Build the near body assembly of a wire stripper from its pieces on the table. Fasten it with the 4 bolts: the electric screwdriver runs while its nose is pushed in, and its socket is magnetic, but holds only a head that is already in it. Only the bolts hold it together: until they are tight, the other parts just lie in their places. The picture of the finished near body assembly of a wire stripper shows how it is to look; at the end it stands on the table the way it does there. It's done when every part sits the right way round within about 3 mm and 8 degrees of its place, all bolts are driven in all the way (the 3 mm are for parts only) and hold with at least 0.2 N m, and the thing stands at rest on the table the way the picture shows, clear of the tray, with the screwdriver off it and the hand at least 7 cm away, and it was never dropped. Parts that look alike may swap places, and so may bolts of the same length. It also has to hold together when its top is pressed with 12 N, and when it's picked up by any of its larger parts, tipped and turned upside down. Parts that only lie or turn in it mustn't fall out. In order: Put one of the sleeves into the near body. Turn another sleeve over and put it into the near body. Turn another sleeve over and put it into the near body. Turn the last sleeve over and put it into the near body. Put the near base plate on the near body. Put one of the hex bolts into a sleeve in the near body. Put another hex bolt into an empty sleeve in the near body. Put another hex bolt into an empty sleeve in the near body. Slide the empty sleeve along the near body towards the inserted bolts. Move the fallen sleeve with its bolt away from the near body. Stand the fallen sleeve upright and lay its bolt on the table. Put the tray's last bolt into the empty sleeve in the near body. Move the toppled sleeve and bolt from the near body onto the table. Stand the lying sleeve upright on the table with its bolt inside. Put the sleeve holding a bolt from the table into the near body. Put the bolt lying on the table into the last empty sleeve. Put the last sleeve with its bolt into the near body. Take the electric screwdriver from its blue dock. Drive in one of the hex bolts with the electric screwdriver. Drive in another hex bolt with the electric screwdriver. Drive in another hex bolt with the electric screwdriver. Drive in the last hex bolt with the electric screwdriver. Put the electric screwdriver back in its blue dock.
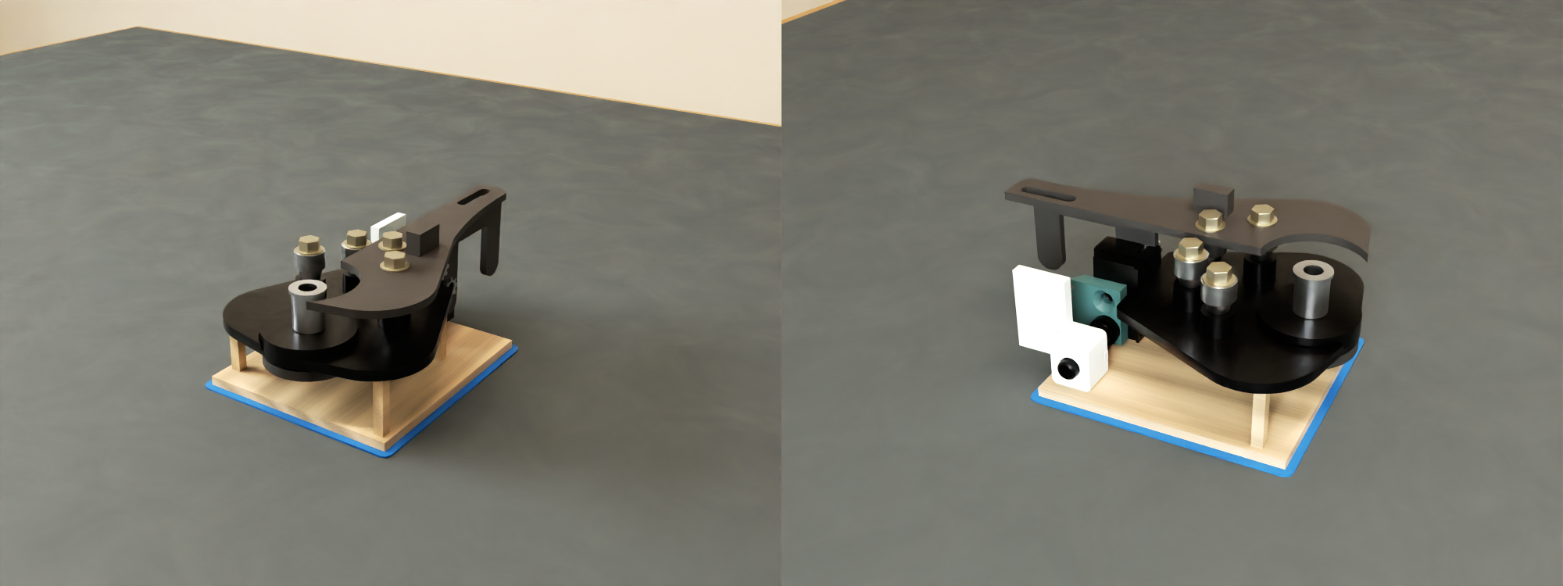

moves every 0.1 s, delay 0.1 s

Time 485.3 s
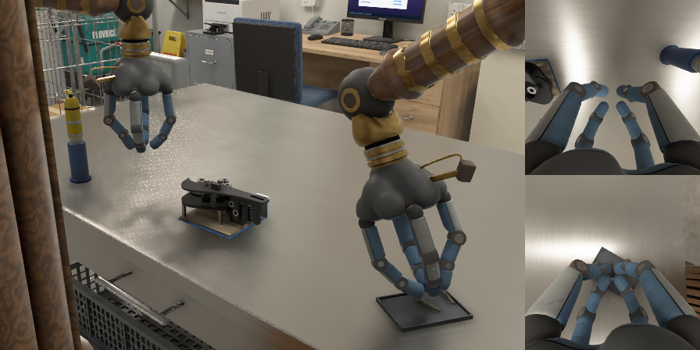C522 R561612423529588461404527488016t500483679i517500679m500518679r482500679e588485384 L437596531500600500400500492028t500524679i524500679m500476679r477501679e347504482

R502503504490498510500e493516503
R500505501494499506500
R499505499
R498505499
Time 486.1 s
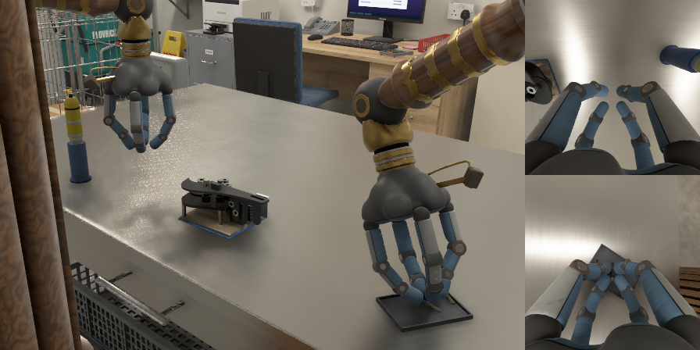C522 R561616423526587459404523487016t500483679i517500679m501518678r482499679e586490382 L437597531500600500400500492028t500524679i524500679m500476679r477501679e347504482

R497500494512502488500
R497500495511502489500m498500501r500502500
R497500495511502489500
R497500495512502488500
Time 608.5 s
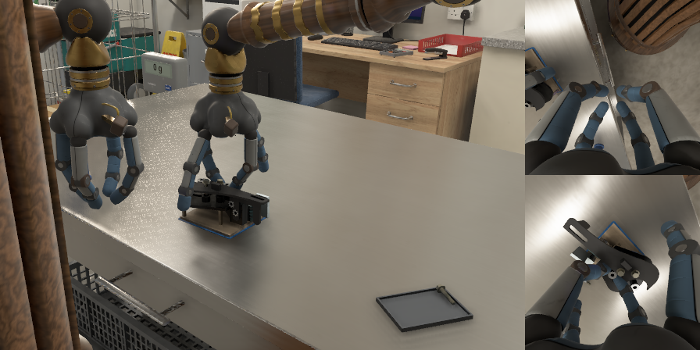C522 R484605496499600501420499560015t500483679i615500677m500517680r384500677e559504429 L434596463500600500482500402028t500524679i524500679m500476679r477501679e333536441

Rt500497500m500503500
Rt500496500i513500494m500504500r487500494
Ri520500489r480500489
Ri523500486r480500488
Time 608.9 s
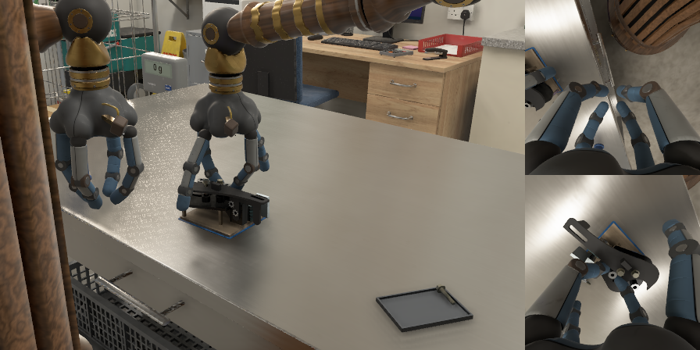C522 R484605496499600501420499560022t500479679i626500672m500521679r374500672e559504429 L434596463500600500482500402028t500524679i524500679m500476679r477501679e333536441

Rr486500490
Ri512500491r488500491
Ri507500494r491500493
Ri505500495r494500495
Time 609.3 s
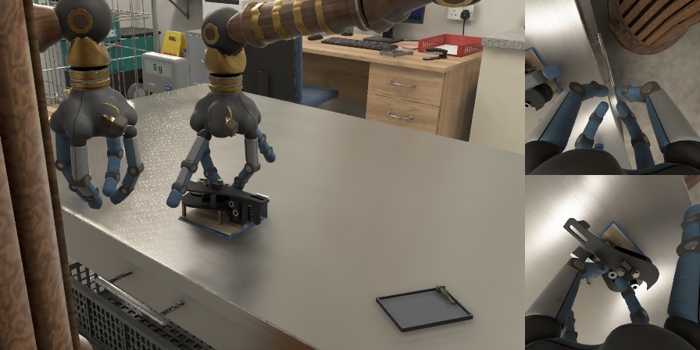C522 R484605496499600501420499560024t500479679i643500660m500522679r356500660e559504429 L434596463500600500482500402028t500524679i524500679m500476679r477501679e333536441

hold
R500498499
R500496500r498500498
R500492500r498500498
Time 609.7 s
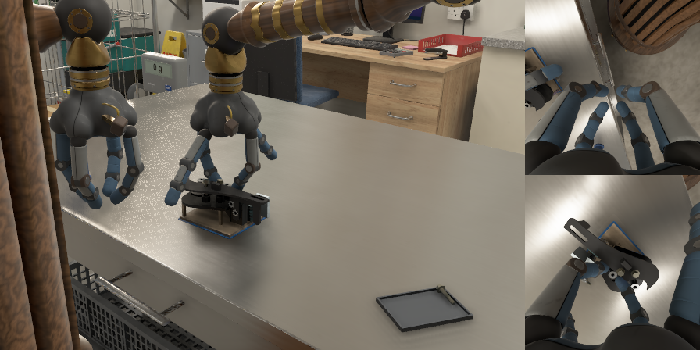C522 R484604496499600501420499560024t500479679i645500658m500522679r356500659e560503429 L434596463500600500482500402028t500524679i524500679m500476679r477501679e333536441

R499488500i501500500
R500485500t500499500e504492504
R500484499r497500497
R500488499
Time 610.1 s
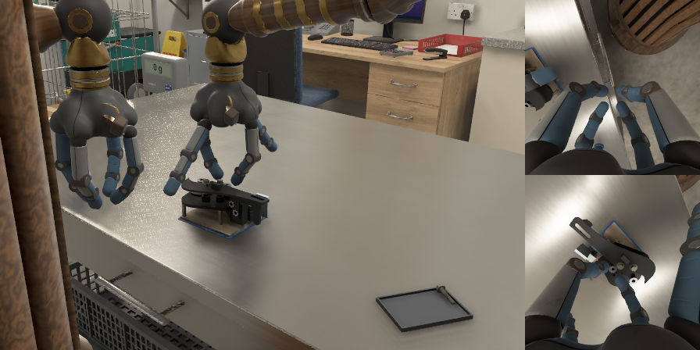C522 R484598496500600501420499560024t500478679i647500657m500522679r356500660e562501430 L434596463500600500482500402028t500524679i524500679m500476679r477501679e333536441

R499494499
hold
hold
hold
hold
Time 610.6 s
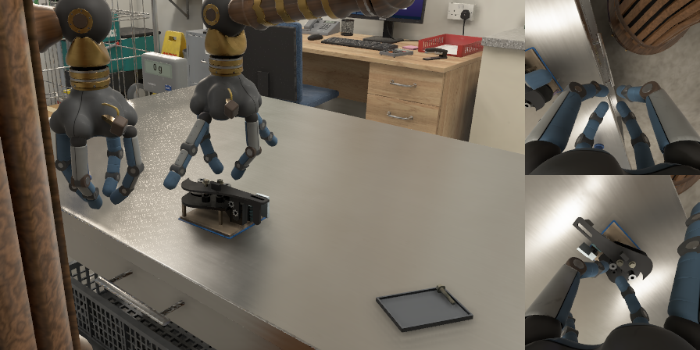C522 R484597496499600501420499560024t500478679i646500657m500522679r356500660e562500430 L434596463500600500482500402028t500524679i524500679m500476679r477501679e333536441

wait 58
R500500500500499500500
R503500503501493501500
R506500505501486502500
R508500506501483502500
R507500506501483503500
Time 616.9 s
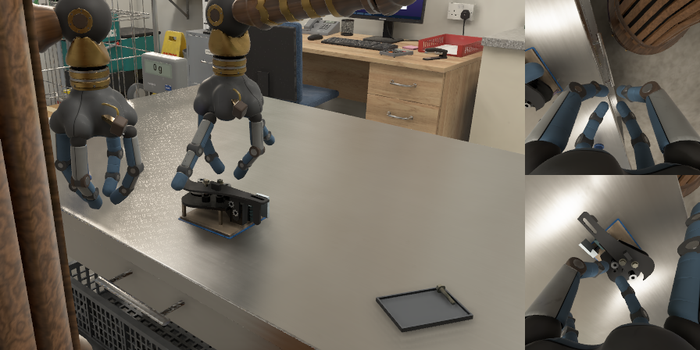C522 R486598498497600501412497548024t500478679i646500657m500522679r356500660e563497431 L434596463500600500482500402028t500524679i524500679m500476679r477501679e333536441

R507500506501483503500
R508499506501483502500
R508500507501483502500e503488508
R508500507501483502500
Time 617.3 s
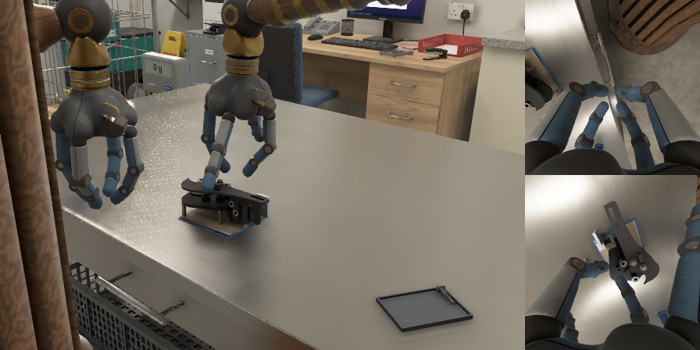C522 R489598501493600501403493523024t500478679i646500657m500522679r356500660e566492433 L434596463500600500482500402028t500524679i524500679m500476679r477501679e333536441

R507499508501483502500
R508498508500484502500
R508499507500484503500
R507500506500483503500
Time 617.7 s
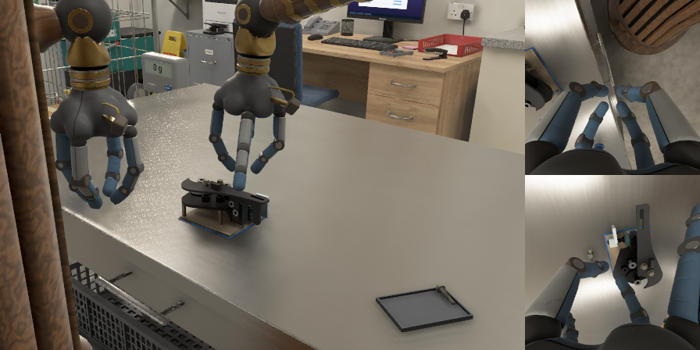C522 R493598505490599499401490498025t500478679i646500657m500522679r356500660e567489435 L434596463500600500482500402028t500524679i524500679m500476679r477501679e333536441

R507500506500483502500
R508500507500483502500
R507500507499483502500e496493510
R507499506499483502500
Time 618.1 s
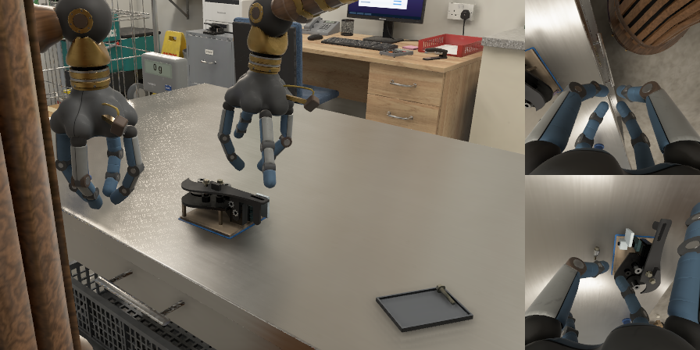C522 R497599508487599495405486471025t500478679i646500657m500522679r356500660e566486437 L434596463500600500482500402028t500524679i524500679m500476679r477501679e333536441

R507500507499484502500
R507500507499484502500
R506500506499483502500
R506500506500483502500
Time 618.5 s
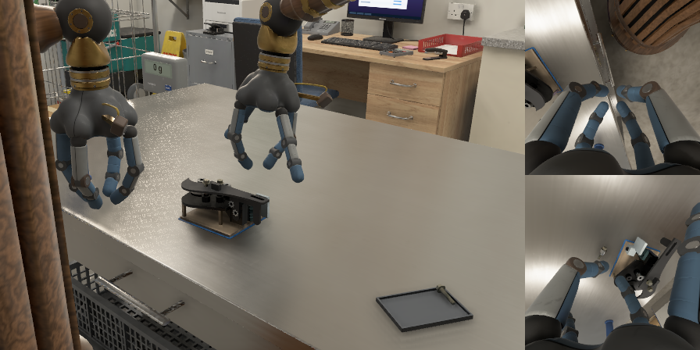C522 R500599511485598490416482448025t500478679i646500657m500522679r356500660e564485441 L434596463500600500482500402028t500524679i524500679m500476679r477501679e333536441

R505502504500484502500e492498510
R503505502499486501500
R501512501499492500500
R499518500500498500500
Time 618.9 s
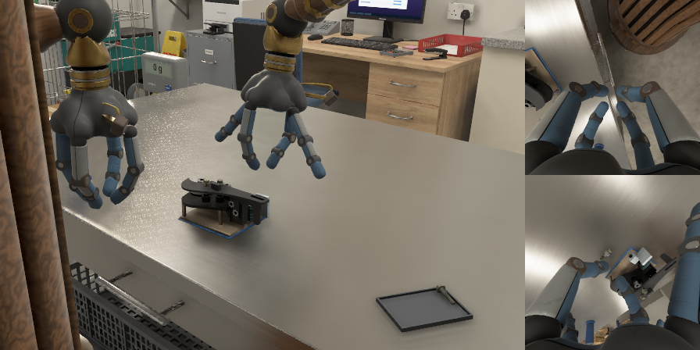C522 R502601513486598485431479431025t500478679i646500657m500522679r356500660e560485444 L434596463500600500482500402028t500524679i524500679m500476679r477501679e333536441

R498518499
R498516499
R499509499
hold
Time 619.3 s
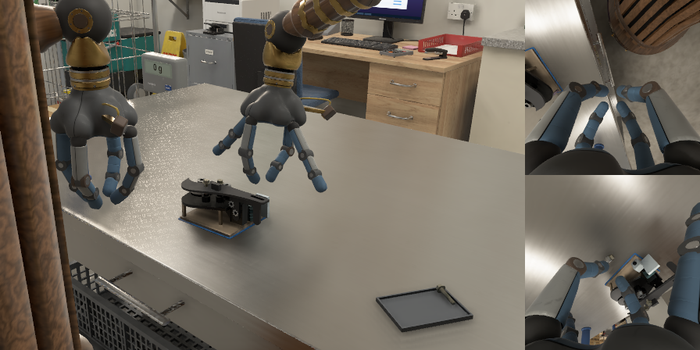C522 R501609513485598485431479431025t500478679i646500657m500522679r356500660e558490444 L434596463500600500482500402028t500524679i524500679m500476679r477501679e333536441

hold
hold
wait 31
R500501499
R501508499
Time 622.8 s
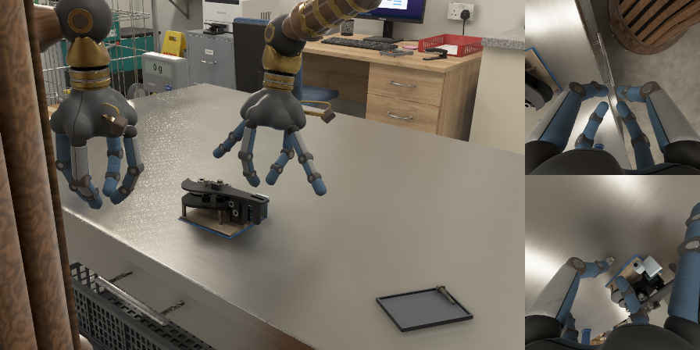C522 R502609513486598485431479431025t500478679i646500657m500522679r356500660e558490444 L434596463500600500482500402028t500524679i524500679m500476679r477501679e333536441

R501513499500501500500
R501514499e493507503
R500511499
R500505499
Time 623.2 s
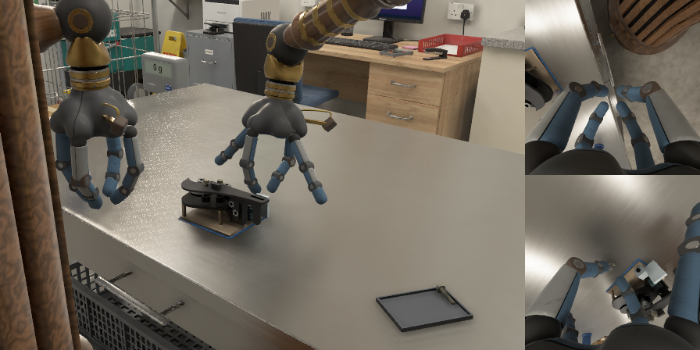C522 R502615513485598485430479431025t500478679i646500657m500522679r356500660e556493444 L434596463500600500482500402028t500524679i524500679m500476679r477501679e333536441

hold
R499499499
hold
hold
hold
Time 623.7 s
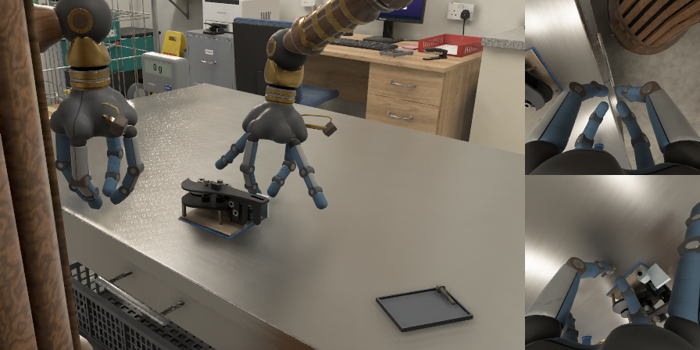C522 R502616513485598485430479432025t500478679i646500657m500522679r356500660e555493444 L434596463500600500482500402028t500524679i524500679m500476679r477501679e333536441

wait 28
R499500499502500498500
R498502499506500493500
R497504498510500490500
R497505498508500493500
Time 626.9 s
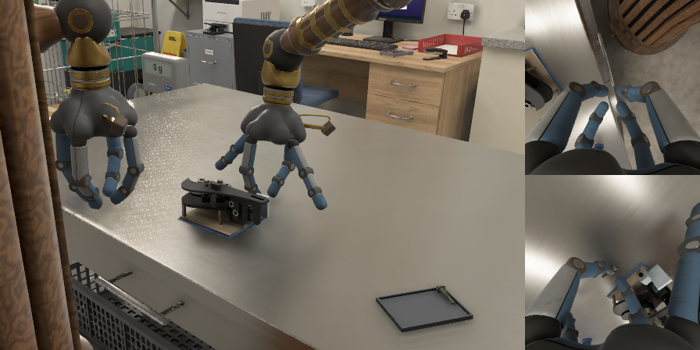C522 R502617513492599491429488430025t500478679i646500657m500522679r356500660e557491444 L434596463500600500482500402028t500524679i524500679m500476679r477501679e333536441

R499505499504500497500
R500503499501500499500
R500501499
Rt500501500m500498499r498500498
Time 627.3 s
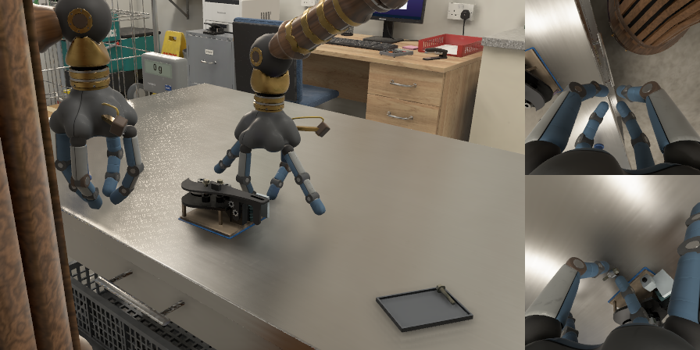C522 R502618513496600497429495430024t500478679i646500657m500522679r356500660e556492444 L434596463500600500482500402028t500524679i524500679m500476679r477501679e333536441

Rt500505500m500494499
hold
Rt500505500m500495500
Rt500505500m500495500
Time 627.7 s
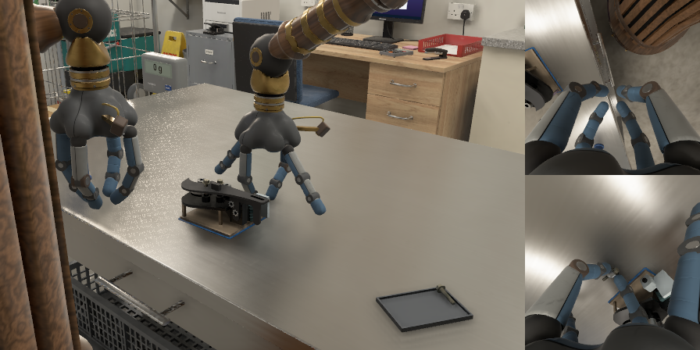C522 R502618513496600497429495430014t500483679i646500657m500517679r357500661e557492444 L434596463500600500482500402028t500524679i524500679m500476679r477501679e333536441

Rt500503500m500498500
Rt500502498i498500501m500495497r498500498
Ri496500504r501500501
Rt500504498i495500504m500493497r502500502
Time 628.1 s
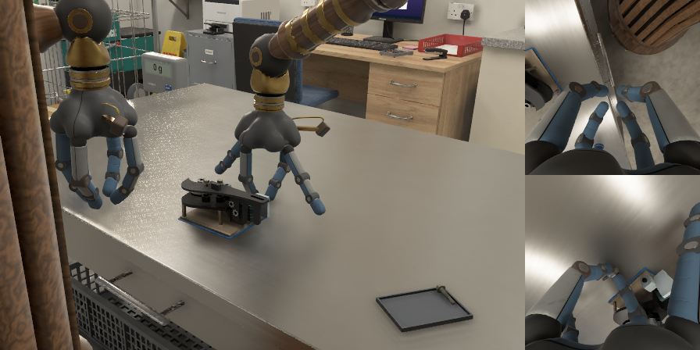C522 R502619513496600497429495430012t500484678i642500661m500515679r358500662e556492444 L434596463500600500482500402028t500524679i524500679m500476679r477501679e333536441

Ri497500503r502500502
Rr502500502
Ri495500504
Ri496500503r502500501
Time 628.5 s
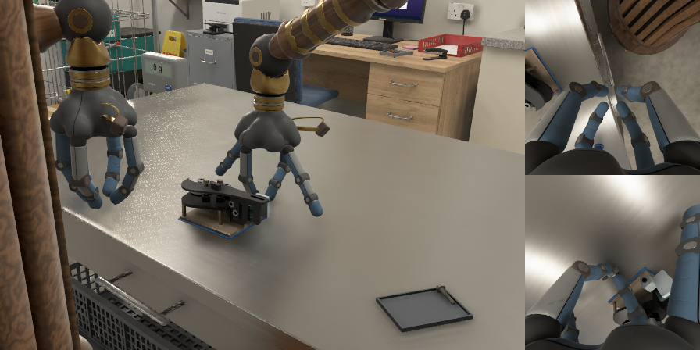C522 R502618513496600497429495430011t500485679i639500664m500515679r361500664e557492444 L434596463500600500482500402028t500524679i524500679m500476679r477501679e333536441

hold
Rr502500501
Ri498500501r505500503
Rr506500504
Ri498500501
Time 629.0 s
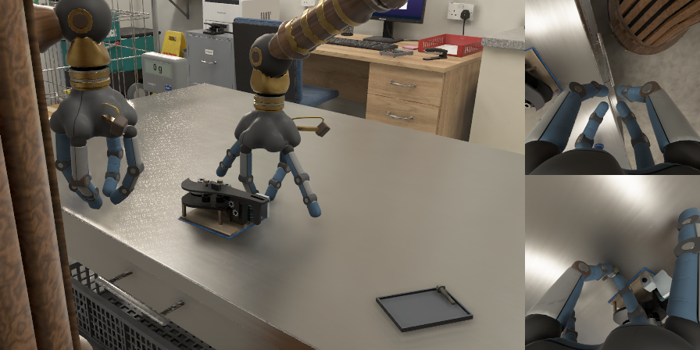C522 R502618513496600497429495430011t500485679i635500667m500515679r365500666e557492444 L434596463500600500482500402028t500524679i524500679m500476679r477501679e333536441

R499500499i497500502
R499498499
R498496498
R499495499
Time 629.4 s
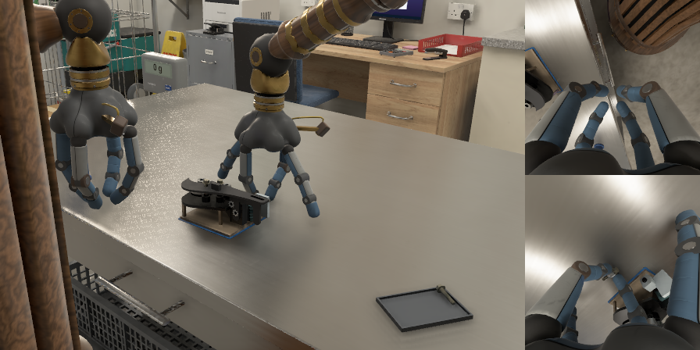C522 R502618513496600497429495430011t500485679i632500668m500515679r369500668e557492444 L434596463500600500482500402028t500524679i524500679m500476679r477501679e333536441

R499494500
hold
R499498499
hold
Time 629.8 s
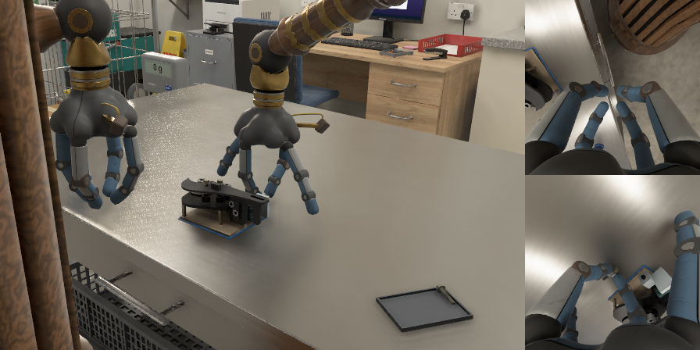C522 R502617513496600497429495430011t500485679i631500669m500515679r369500668e557491444 L434596463500600500482500402028t500524679i524500679m500476679r477501679e333536441

hold
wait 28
R500492500
R502484502
R507479500500499499500e507486502
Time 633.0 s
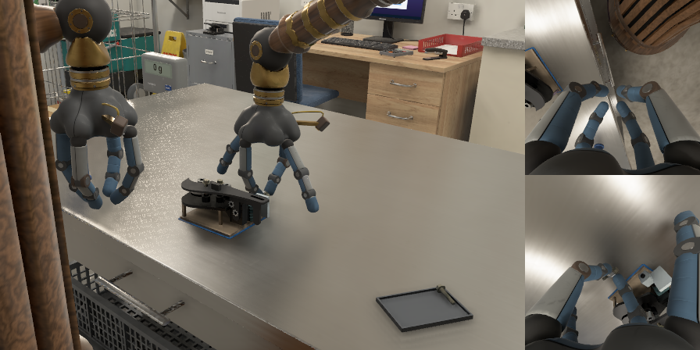C522 R502613513496600497429495430011t500485679i631500669m500515679r369500669e558489444 L434596463500600500482500402028t500524679i524500679m500476679r477501679e333536441

R512478496500498500500
R521479487500496500500
R530481477500493500500
R535483471500491500500e528481475
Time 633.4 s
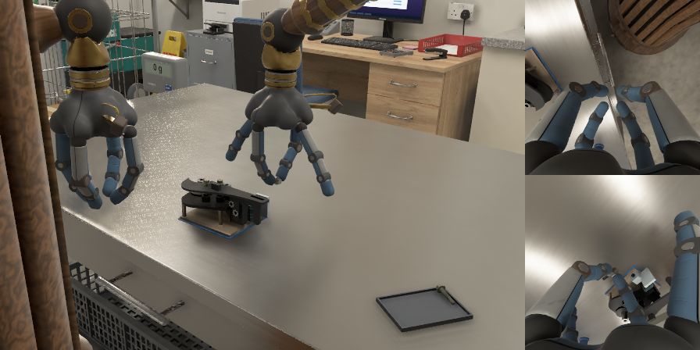C522 R512605508497600497434496425011t500485679i631500669m500515679r369500669e568482438 L434596463500600500482500402028t500524679i524500679m500476679r477501679e333536441

R536485470500491500500
R535487469500491500500
R533488468500491500500e522482472
R527489468500490499500
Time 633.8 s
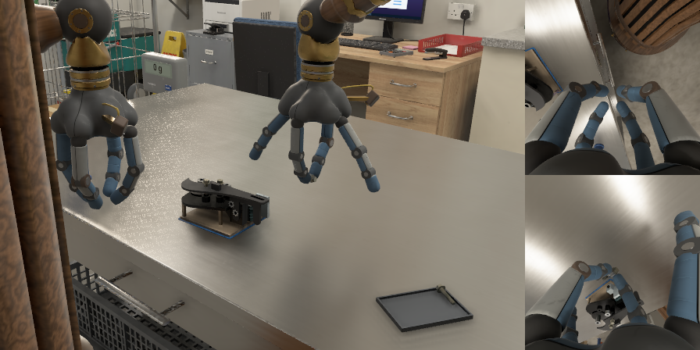C522 R528599495497600498445497417011t500485679i631500669m500515679r369500669e580473424 L434596463500600500482500402028t500524679i524500679m500476679r477501679e333536441

R519490467500488499500m500493496
R513493466500486500500
R510494467500484500500
R506496468500483499500m500498499
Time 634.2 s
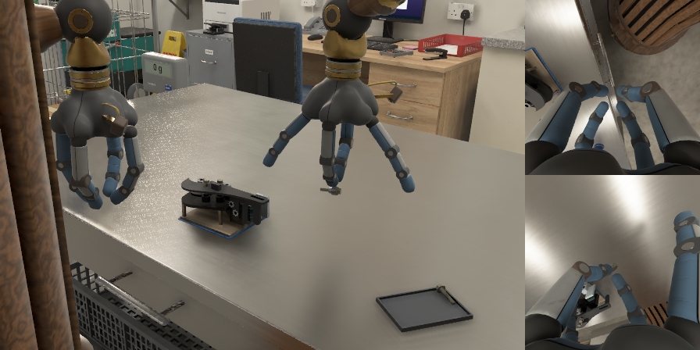C522 R535596481498600498464498407002t500488678i631500669m500509676r369500669e587466413 L434596463500600500482500402028t500524679i524500679m500476679r477501679e333536440

R503497468500483499500
R498499505500503500500
hold
hold
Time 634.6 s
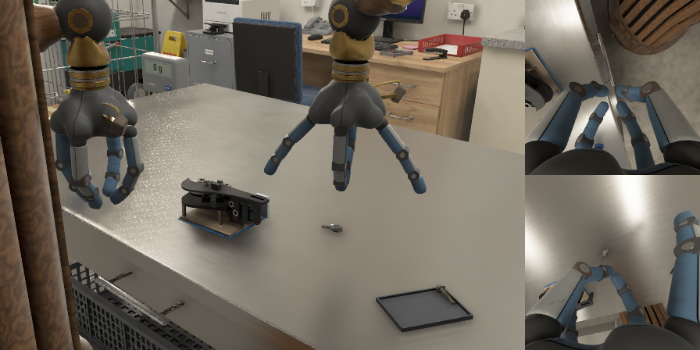C522 R535596479499600499468498405001t500489677i631500669m500509676r369500669e588465412 L434596463500600500482500402028t500524679i524500679m500476679r477501679e333536440

hold
hold
hold
hold
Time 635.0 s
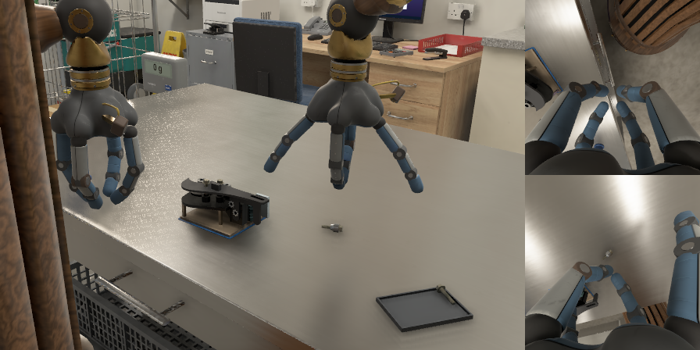C522 R536596479499600498468498405001t500489677i631500669m500509676r369500669e588465412 L434596463500600500482500402028t500524679i524500679m500476679r477501679e333536441

hold
hold
hold
hold
hold
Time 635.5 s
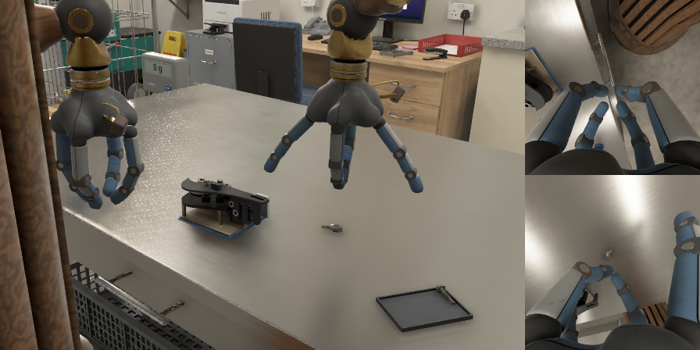C522 R536596479499600498468498405001t500489677i631500669m500509676r369500669e588465412 L434596463500600500482500402028t500524679i524500679m500476679r477501679e333536441

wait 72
Rt500495502i499500500m500505502
Rt500472510i494500504m500528510r506500504
Rt500442511i487500507m500562511r514500507
Rt500417501i482500508m500580504r519500509
Rt500438495i484500507m500573494r516500507
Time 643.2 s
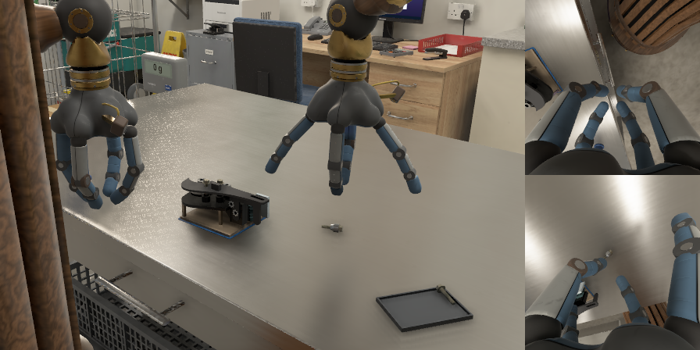C522 R536596479499600498468498405081t500447689i623500674m500548688r377500673e588465412 L434596463500600500482500402028t500524679i524500679m500476679r477501679e333536441

Rt500460491
Rm500524493
Rt500491497
Rt500497498
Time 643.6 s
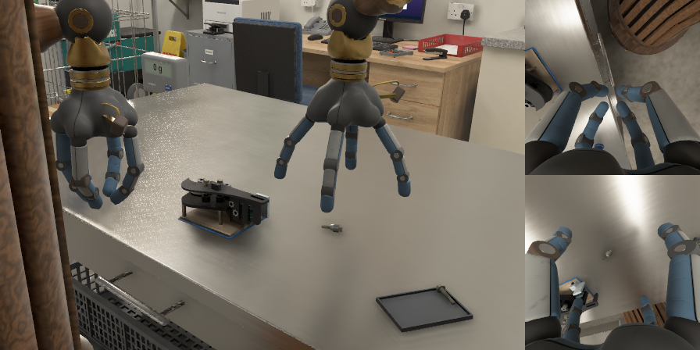C522 R536596479499600498468498405194t500394680i610500679m500607680r389500679e588465412 L434596463500600500482500402028t500524679i524500679m500476679r477501679e333536441

Rt500497499
R498500500500502500500t500507499i495500500m500495500r506500500
R496503500500505500500t500506500
R495505501500508500500t500510500i491500500m500491500r509500500
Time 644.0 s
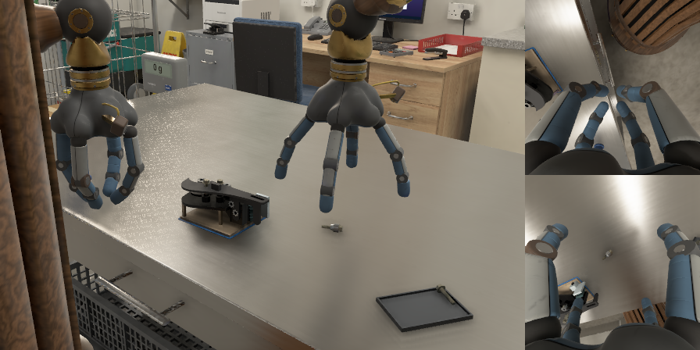C522 R535596479499600498466498406192t500395679i607500679m500607679r393500679e588466412 L434596463500600500482500402028t500524679i524500679m500476679r477501679e333536441

R494505502500509500500t500509500i489500500m500489500r511500500
R493505502500509500500t500508500i489500500m500489500r512500500
R493506501501509499500t500506500i489500500m500490500r511500500
R495505502501509499500t500505500i490500500m500490500r511500500
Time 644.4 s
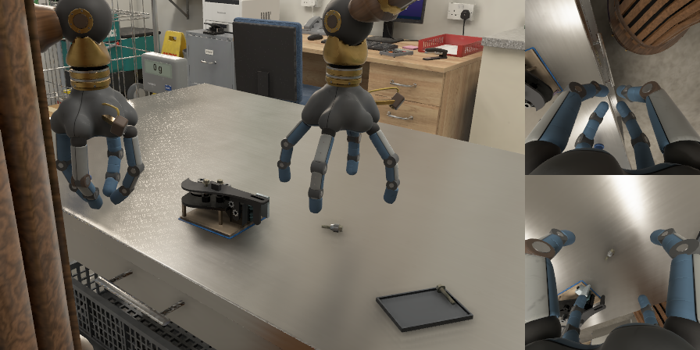C522 R533599480499600498453498412169t500406679i594500679m500594679r406500679e586471412 L434596463500600500482500402028t500524679i524500679m500476679r477501679e333536441

R495505502500509500500t500505500i489500500m500490500r512500500
R495505502500509500500t500506500i489500500m500490500r511500500
R495504502500509499500t500507500i489500500m500490500r511500500
R494504502500508499500t500508500i489500500m500489500r512500500
